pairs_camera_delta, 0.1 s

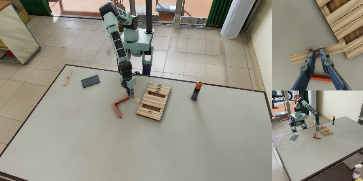R -43 24 1165, 7 60 80, 78 46 -42, 17. Base. Camera 1025, -8 -60 -80

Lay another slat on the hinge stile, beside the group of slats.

position x=+53 y=-10 z=+2 rotation rx=-0.5 ry=-2.2 rz=-3.9 grip=-6 | base forward=+0 left=+0 turn_left=+0.0
